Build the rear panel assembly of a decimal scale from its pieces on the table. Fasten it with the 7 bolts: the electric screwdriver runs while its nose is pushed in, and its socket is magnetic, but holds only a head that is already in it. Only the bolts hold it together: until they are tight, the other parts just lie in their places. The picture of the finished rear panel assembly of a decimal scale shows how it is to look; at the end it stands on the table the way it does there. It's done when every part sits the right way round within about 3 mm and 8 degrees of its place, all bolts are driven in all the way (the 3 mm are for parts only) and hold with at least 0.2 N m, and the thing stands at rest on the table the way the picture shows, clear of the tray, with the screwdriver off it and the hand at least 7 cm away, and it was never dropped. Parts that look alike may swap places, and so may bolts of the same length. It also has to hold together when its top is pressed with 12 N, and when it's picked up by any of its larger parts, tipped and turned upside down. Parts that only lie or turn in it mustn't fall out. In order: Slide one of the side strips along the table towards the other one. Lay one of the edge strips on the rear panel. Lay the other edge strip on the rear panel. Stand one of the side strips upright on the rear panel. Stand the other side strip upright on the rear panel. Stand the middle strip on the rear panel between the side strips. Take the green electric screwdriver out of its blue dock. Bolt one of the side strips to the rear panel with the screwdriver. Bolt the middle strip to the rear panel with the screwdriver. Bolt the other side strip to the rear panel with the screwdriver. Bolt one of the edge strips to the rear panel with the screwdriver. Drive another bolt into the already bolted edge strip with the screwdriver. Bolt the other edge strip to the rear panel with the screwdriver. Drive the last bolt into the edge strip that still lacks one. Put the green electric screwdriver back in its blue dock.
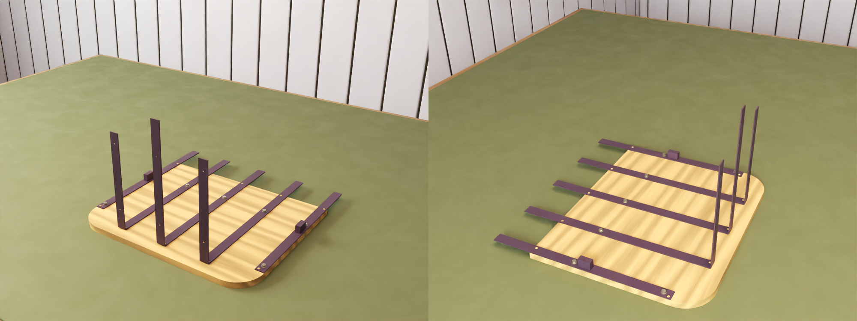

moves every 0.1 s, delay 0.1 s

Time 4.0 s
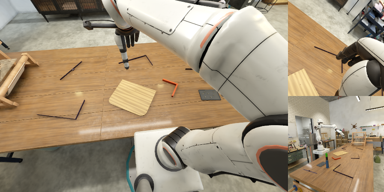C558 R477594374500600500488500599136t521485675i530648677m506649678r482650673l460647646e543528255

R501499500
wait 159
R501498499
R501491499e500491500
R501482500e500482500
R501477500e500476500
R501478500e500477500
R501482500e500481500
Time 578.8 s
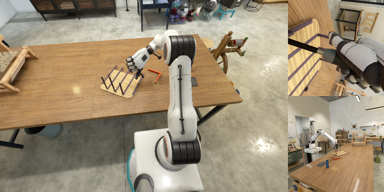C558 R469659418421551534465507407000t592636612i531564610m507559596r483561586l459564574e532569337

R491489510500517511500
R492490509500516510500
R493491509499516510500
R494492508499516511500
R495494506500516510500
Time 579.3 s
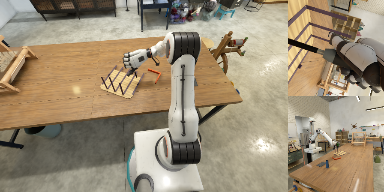C558 R463654425426536556438496421000t592636612i531563610m507559596r483561586l459564574e533564334

R496496504500515510500
R497501502499512508500
R499512501499507504500
R500517500500503501500
R501514499
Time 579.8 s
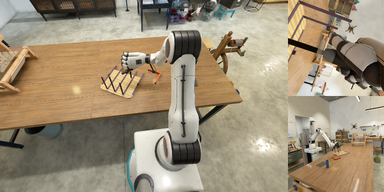C558 R462656428434527570425487435000t592636612i531563610m507559596r483561586l459564574e532564334

R501507499
hold
hold
hold
hold
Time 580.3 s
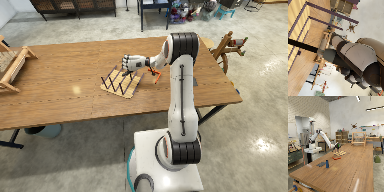C558 R462659428435527571425487435000t592636612i531563610m507559596r483561586l459564574e532566335

R501499499499500499500
hold
hold
hold
hold
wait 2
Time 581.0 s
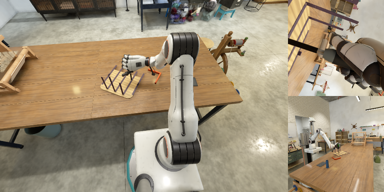C558 R462659428435527571425487436000t592636612i531563610m507559596r483561586l459564574e532566335

hold
hold
R500498499499500500500
hold
hold
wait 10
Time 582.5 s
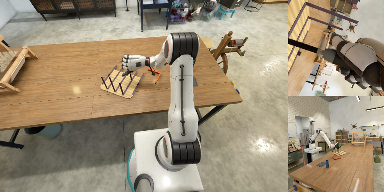C558 R462659428435527571425487436000t592636612i531563610m507559596r483561586l459564574e532566335

hold
hold
hold
hold
hold
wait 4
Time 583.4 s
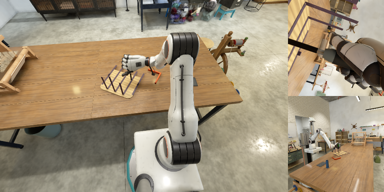C558 R462659428435527571425487436000t592636612i531563610m507559596r483561586l459564574e532566335

hold
hold
hold
hold
hold
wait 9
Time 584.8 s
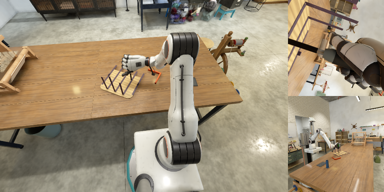C558 R462659428435527571425487436000t592636612i531563610m507559596r483561586l459564574e532566335

hold
hold
hold
hold
hold
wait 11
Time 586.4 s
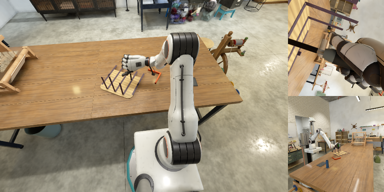C558 R462659428435527571425487436000t592636612i531563610m507559596r483561586l459564574e532566335

hold
hold
R501500499
R501501500
R501501500
R501501500
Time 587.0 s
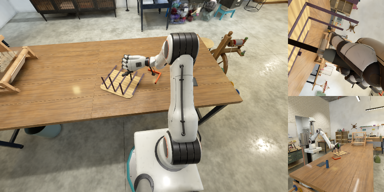C558 R462660428435527571425487436000t592636612i531563610m507559596r483561586l459564574e532566335

R501502499
R501502499
R501501499
hold
hold
